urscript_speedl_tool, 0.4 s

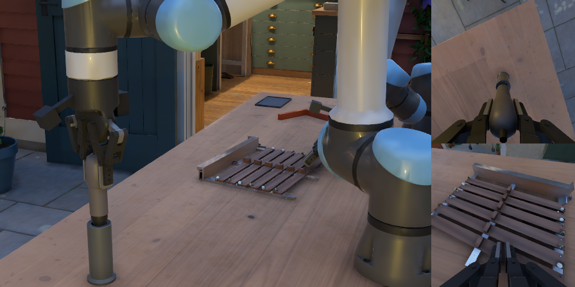R 244 471 1427, -64 77 6, 11 1 99, 6. L -181 322 898, 0 100 0, -71 1 70, 34. Camera 513, 0 29 96, 100 -1 0

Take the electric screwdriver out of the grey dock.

speedl(in_tool([0.000, 0.000, 0.000, 0.00, 0.00, 0.00]), a=5) # right
rq_move(231) # right
speedl(in_tool([-0.005, 0.003, -0.176, 0.00, 0.00, 0.00]), a=5) # left
rq_move(183) # left
